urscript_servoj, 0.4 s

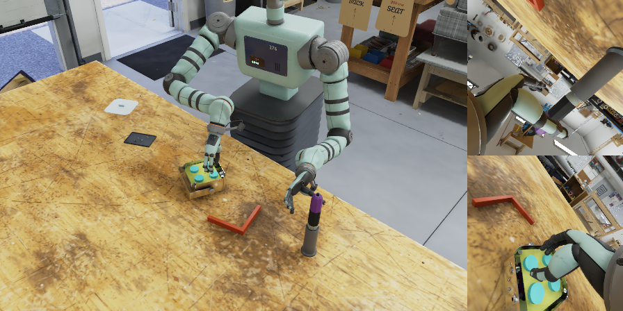R joints 66 21 -62 95 56 -100 101, 513 42 92, 2 1 -100, 99 16 3, 39, tips 13 14 104, 20 65 106, 5 65 105. L joints 11 19 7 106 -17 -31 -41, 566 423 153, 60 80 0, -80 60 0, 81, tips 12 10 103, 20 -89 104, 6 -90 106. Torso joints 227. Base. Camera 1424 748 1026, -65 -45 -61, -56 83 0
servoj([1.1562, 0.3725, -1.0903, 1.6651, 0.9767, -1.7493, 1.7643]) # right
rq_move(132) # right
set_thumb([0.013, 0.014, 0.104]) # right
set_index([0.020, 0.065, 0.106]) # right
set_middle([0.005, 0.065, 0.105]) # right
servoj([0.1908, 0.3310, 0.1239, 1.8508, -0.2991, -0.5336, -0.7118]) # left
rq_move(0) # left
set_thumb([0.012, 0.010, 0.103]) # left
set_index([0.020, -0.089, 0.104]) # left
set_middle([0.006, -0.090, 0.106]) # left
set_torso([0.227])
set_base([0.000, 0.000, 0.0000])

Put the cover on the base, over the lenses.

servoj([1.1753, 0.3728, -1.0677, 1.6808, 1.0179, -1.7936, 1.7740]) # right
rq_move(131) # right
set_thumb([0.012, 0.010, 0.104]) # left
set_index([0.020, -0.089, 0.105]) # left
set_middle([0.006, -0.089, 0.106]) # left
